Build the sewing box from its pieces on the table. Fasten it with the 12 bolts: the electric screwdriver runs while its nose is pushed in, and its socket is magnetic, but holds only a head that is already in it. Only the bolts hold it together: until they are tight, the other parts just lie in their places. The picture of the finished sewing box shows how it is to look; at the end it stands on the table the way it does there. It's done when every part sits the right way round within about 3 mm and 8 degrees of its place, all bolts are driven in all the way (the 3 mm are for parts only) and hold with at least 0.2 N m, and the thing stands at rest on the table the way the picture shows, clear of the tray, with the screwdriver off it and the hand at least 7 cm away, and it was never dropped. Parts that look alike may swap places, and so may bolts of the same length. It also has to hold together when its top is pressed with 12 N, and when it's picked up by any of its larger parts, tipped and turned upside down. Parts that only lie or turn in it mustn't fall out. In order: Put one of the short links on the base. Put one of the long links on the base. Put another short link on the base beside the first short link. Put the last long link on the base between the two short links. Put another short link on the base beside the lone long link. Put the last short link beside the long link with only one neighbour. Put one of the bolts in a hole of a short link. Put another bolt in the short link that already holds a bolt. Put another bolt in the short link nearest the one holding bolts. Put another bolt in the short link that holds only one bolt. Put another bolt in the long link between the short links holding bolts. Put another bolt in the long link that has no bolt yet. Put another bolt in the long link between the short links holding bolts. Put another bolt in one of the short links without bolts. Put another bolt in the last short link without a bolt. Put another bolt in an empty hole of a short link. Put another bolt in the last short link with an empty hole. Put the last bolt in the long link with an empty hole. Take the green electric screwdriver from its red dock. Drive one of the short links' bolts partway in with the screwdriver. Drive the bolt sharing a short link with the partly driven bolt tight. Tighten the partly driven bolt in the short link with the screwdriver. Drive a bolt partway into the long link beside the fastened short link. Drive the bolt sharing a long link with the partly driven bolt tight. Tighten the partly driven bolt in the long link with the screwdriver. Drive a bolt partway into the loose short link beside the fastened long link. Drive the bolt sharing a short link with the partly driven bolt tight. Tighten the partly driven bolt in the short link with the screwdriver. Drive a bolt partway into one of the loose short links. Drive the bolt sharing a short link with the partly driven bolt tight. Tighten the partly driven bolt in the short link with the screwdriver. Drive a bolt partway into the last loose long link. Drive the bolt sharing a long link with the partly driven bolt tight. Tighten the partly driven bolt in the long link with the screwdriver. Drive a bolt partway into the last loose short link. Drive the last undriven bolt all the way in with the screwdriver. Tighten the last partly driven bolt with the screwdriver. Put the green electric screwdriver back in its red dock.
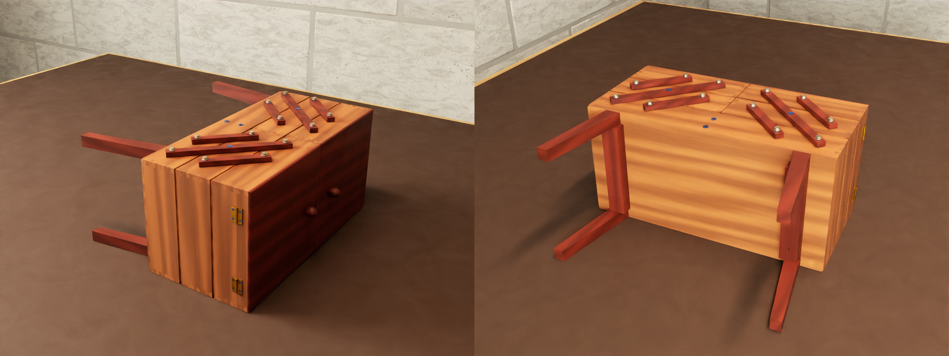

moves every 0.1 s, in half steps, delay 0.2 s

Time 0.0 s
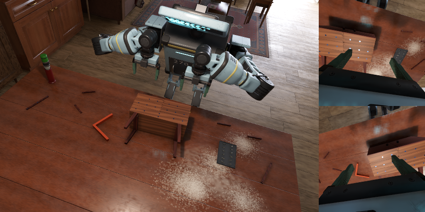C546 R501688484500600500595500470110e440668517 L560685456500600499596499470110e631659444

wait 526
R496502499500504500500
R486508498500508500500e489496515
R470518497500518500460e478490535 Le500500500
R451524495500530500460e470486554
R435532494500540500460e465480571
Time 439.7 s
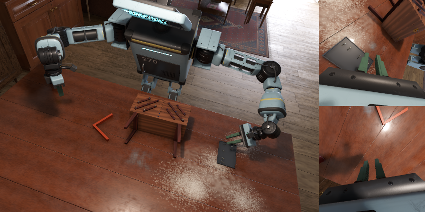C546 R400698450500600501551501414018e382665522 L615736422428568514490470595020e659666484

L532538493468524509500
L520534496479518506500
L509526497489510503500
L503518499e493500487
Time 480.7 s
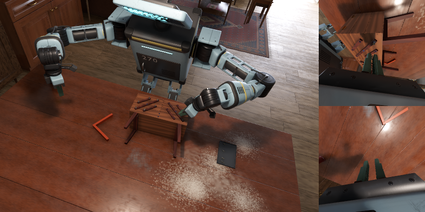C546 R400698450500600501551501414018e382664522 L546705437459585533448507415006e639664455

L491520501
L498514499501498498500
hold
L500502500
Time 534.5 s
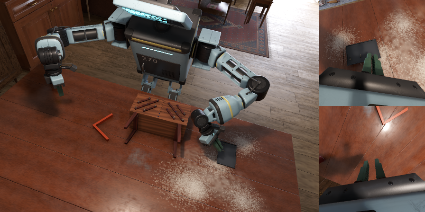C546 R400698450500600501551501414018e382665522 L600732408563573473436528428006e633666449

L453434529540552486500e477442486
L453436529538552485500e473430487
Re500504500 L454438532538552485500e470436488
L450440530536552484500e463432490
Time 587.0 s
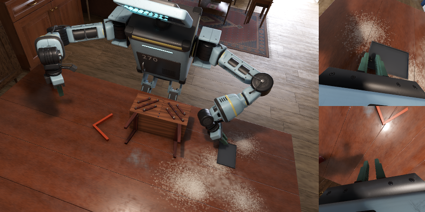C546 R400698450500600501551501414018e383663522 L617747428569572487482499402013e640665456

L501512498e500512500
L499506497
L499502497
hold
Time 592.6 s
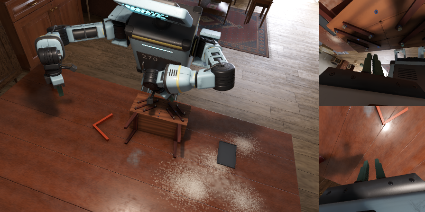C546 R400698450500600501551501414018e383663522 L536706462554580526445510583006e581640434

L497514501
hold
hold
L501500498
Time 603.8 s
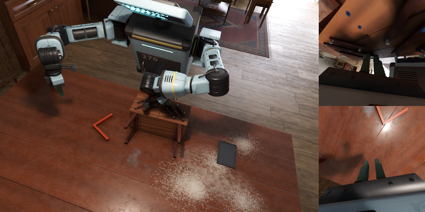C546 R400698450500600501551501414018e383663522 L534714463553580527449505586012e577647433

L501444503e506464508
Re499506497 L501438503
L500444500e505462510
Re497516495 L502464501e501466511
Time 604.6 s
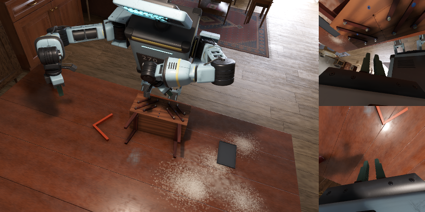C546 R400697450500600500551500414018e382664522 L534696463553581526449505586012e579635436

hold
hold
R500498500 L500500500
R500488500 L498490499e501502498
R500472500 L498474499e505500497
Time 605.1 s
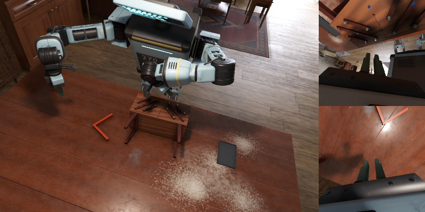C546 R400698450500600501551501414018e382664522 L534696463553580527449505586012e579635436

R500456500497500501500 L501458498497500501500
R502446501e512466502 L502448501
R502436501498500499500e516450503 L501438503498500499500e505466510
R500424500e522430509 L500430500e505462516
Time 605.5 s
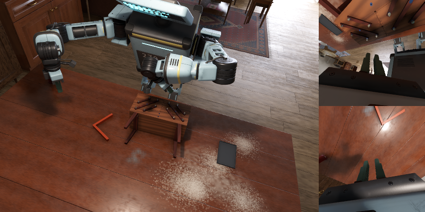C546 R400691450499600500551500414018e383659522 L534690463553581526449506586012e580633436

R500436500500500500500e528428511 L500438500500500500500e505458525
R500440500e534430513 L500442500e506454533
R499450502e540440513 L500450500e504464539
R500470500e543456511 L500466500e504482541
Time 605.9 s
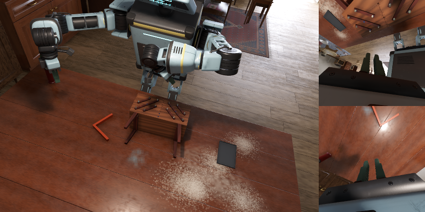C546 R400675450499600499551499414018e385646523 L534675463552581525449507586012e581624438

R501490498502500501500e544474508 L500484500503500499500e502500539
R499508497504500499500e539492504 L501500498505500497500e500512532
R500514500e530500503 L499506497e500514525
L498506499
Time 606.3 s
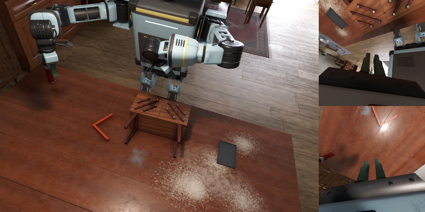C546 R400669450499600500551500414018e388636524 L534668463553581526449506586012e582618442

hold
hold
hold
hold
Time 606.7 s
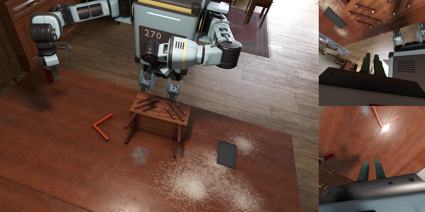C546 R400672450500600502551502414018e392636524 L534670463554580528449505586012e581620445

B500498498
B501493492
B502487486
R494500500 B503481480
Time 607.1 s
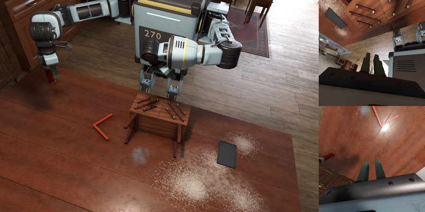C546 R399671451500600501550501414018e392636524 L533669463553580527449505586012e581620445

B503476475
L497498501 B503472470
B504469466
B504467464
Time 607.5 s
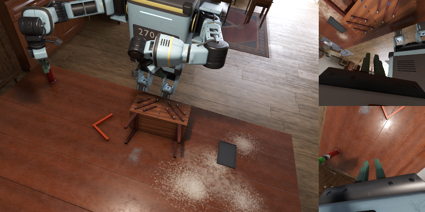C546 R384671461500600501545501410018e383636533 L519669464555580523455505589012e568620444

B504465462
B504464461
B504465462
B504466464
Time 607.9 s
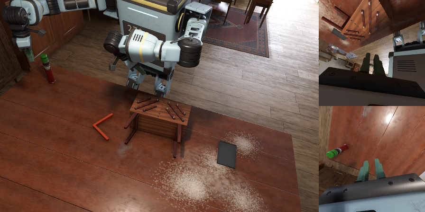C546 R360671480500600501534501406018e368636552 L495669468557580517465505594012e542620442

B504469467
B503472470
B503476474
B502481479
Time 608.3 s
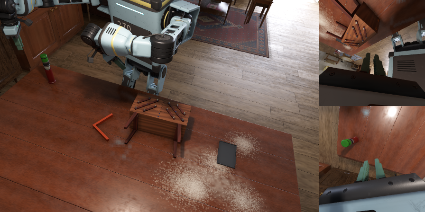C546 R339671501500600501524501403018e355636572 L472669475559580510475505597012e515620444

B502487485
B501493492
hold
hold
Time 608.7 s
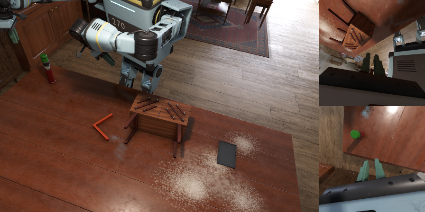C546 R329671514500600501518501402018e348636585 L460669480560580507481506598012e500620447

hold
hold
hold
hold
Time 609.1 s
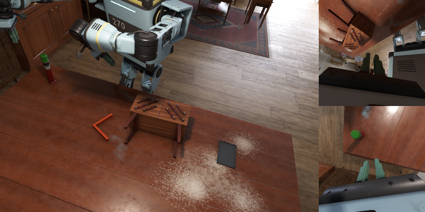C546 R330671513500600501518501402018e348636586 L461669480559580507481505598012e499620447

hold
hold
hold
hold
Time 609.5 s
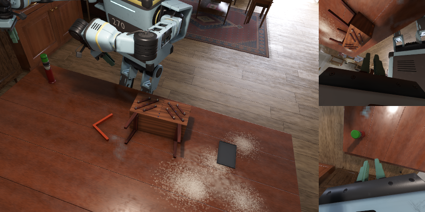C546 R330671513500600501518501402018e348636586 L460669480559580507481505598012e499620447

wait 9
R503504503500504500500
R508510507500510500500
R516522516500522500540e497504524
R525536527500538500540
R531546535500550500540
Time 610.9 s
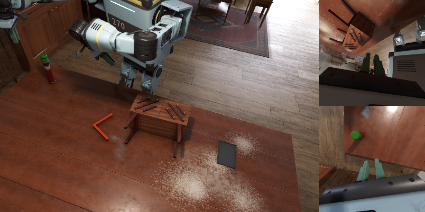C546 R331672514500600501515501401018e347637587 L460669480559580507481505598012e499620447

R536556539500560500538
R540560544500566500500
R543562549500566500500
R542556547498562499500
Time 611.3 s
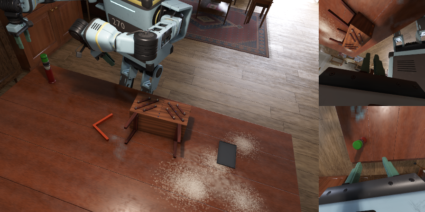C546 R337681521500600501479501402067e347641596 L460669480559580507481505598012e499620447

R538550539499556497500
R529538528501544498500
R520526517501528498500
R512514508500516500500
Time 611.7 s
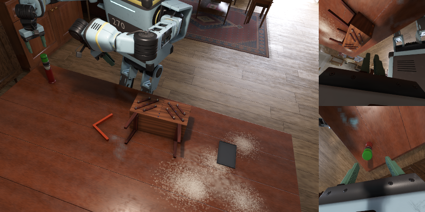C546 R346694531500600500438500422076e348645608 L460669480559580507481505598012e499620447

hold
R499500502
hold
hold
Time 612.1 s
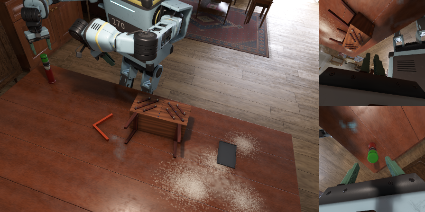C546 R349697533500600500427500432076e348646610 L460669480559580507481505598012e499620447

R500500500
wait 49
R500500500500500500494
R501510498
R499522497
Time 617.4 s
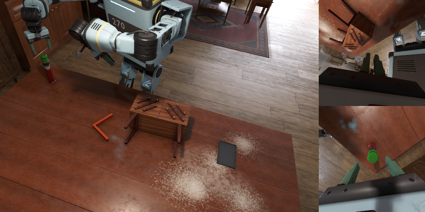C546 R349697533500600500427500432076e348646611 L460669480559580507481505598012e499620447

R499544496
R501562492500500500482
R500572494
R499572497
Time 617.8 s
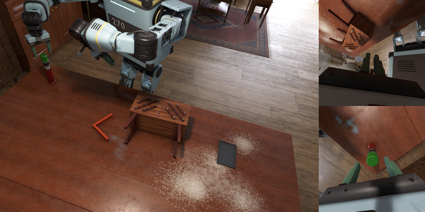C546 R349704533500600500427500432063e349648610 L460669480559580507481505598012e499620447

R498562499
R500548500
R500532500
R500520500
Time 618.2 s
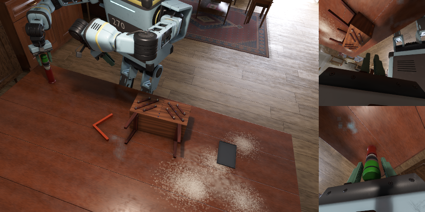C546 R348719532500600500427500432052e350653608 L460669480559580507481505598012e499620447

R500508500
hold
R499500502500500500460
R500500500500500500460
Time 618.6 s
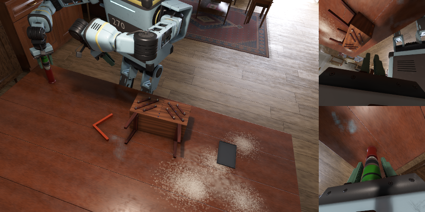C546 R348722532500600500427500432052e350655608 L460669480559580507481505598012e499620447

R500500500500500500460
R500500500500500500463
hold
hold
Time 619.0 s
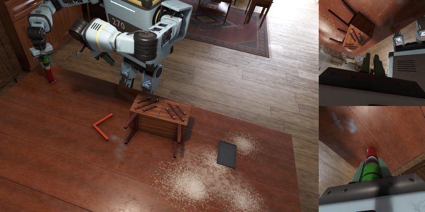C546 R348722532500600500427500432037e350655608 L460669480559580507481505598012e499620447

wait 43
R500498500
R500494500
R500482500
R502468501
R502452501
R500440500
R498430499e493470502
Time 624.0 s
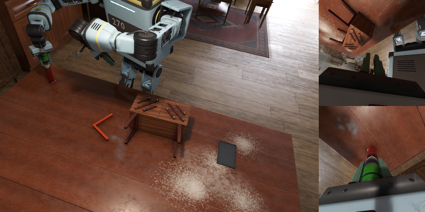C546 R349718532500600500427500432037e350654609 L460669480559580507481505598012e499620447

R500426500
R502422501
R500420500
R498418499
